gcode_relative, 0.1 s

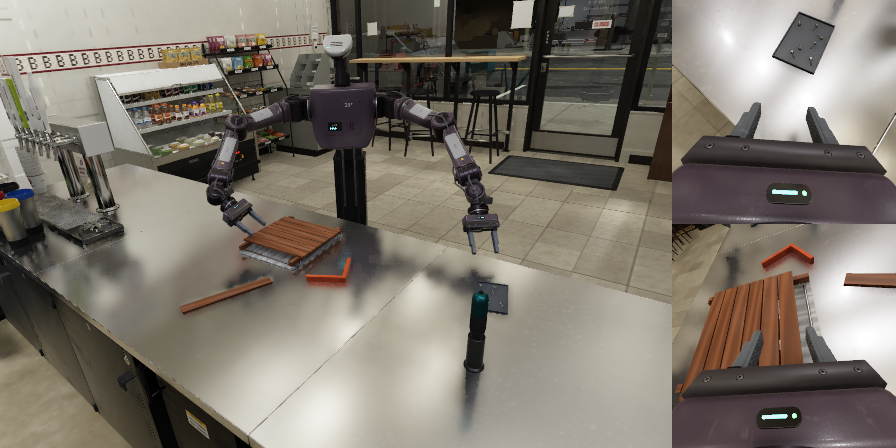R 650 -281 97, 29 79 -53, 87 -45 -19, 60. L 738 531 56, 71 9 -70, 13 -99 0, 63. Base. Camera 2027 232 751, -90 -14 -42, -12 99 -6

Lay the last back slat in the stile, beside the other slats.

M100 (base) 0.0 0.2 -0.3
